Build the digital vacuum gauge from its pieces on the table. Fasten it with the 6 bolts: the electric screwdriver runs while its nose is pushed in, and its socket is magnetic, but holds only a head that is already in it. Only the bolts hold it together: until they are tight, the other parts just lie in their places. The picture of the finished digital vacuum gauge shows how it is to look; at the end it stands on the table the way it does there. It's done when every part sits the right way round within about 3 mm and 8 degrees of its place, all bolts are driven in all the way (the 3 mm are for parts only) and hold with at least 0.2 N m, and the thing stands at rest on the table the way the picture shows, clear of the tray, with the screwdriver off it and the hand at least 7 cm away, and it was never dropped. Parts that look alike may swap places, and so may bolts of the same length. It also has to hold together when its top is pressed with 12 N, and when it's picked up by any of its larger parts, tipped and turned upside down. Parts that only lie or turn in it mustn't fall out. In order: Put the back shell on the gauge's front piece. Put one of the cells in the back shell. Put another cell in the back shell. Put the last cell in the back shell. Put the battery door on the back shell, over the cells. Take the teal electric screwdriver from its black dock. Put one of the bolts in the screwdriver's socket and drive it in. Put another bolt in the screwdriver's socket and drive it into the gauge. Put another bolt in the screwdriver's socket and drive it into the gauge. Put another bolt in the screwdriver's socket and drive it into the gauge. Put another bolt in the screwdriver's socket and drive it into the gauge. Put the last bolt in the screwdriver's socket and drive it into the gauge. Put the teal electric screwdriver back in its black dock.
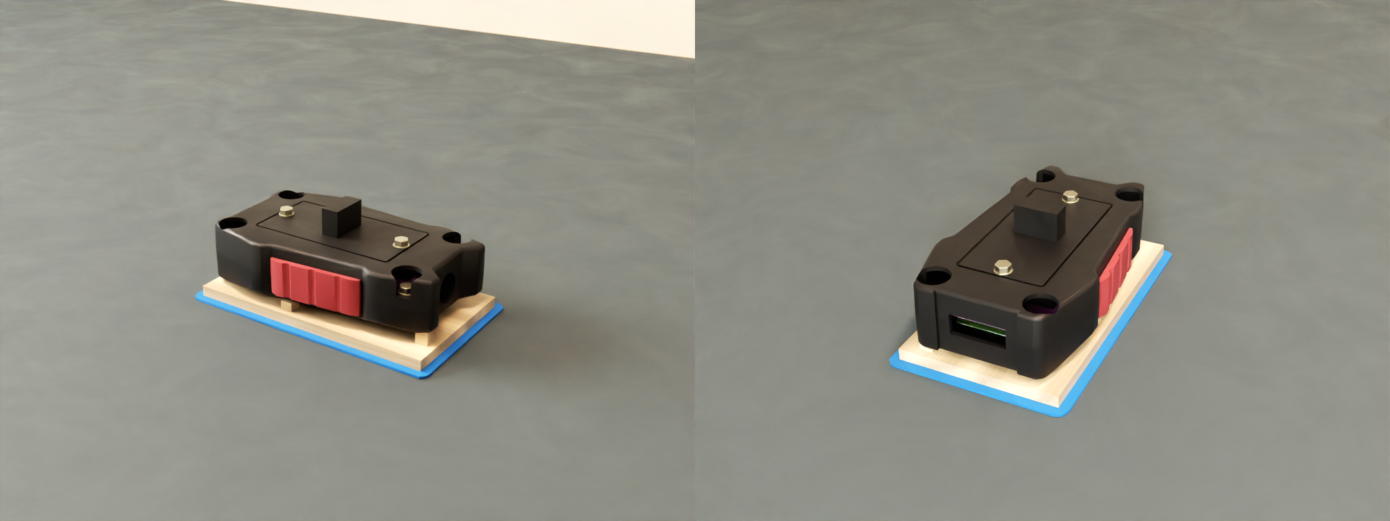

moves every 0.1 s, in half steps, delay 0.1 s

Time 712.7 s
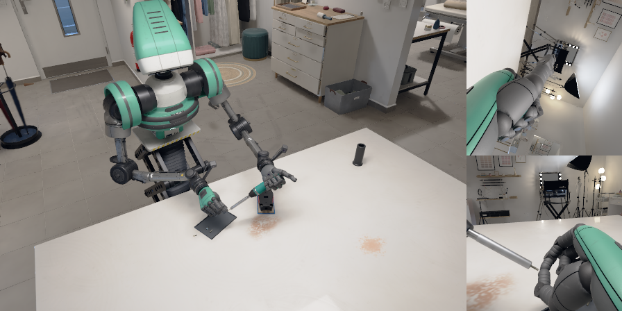C535 R483725479572559463495452413000t518541606i519550607m507544565r490543557l478541552e367718539 L527683480477437426445445563000t566405580i522463568m505465568r489470563l473462570e497709610

hold
hold
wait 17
L498494501501500497500
Rt500501499i500501499m500500502r500500502l501500501 L498482501504500491500
Rt500496500i499507500m500500504r500497504l501498505 L498466504506500480500
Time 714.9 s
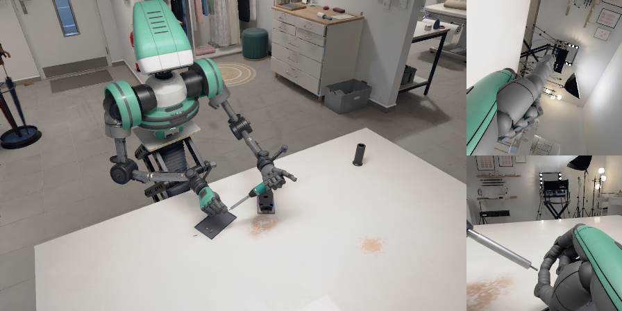C535 R483725479572559463495452413000t518541606i519551607m507544565r490543558l479541552e367718539 L526682480475438425443447563000t566405580i522463568m505465568r489470563l473462570e499708611

Rt500493501i499510501m499500508r500499504l500499504 L501452506509498469500
R500498500500498500500t500493500i499508501 L501446509511498460500
R498492497500490500500m500500505r500500502l500500502 L500444512512498455500
R495482491500482500500m500500502r500500502 L494452513514500454500
R490474487500472500500r500500502l500500502 L490462511514500454500
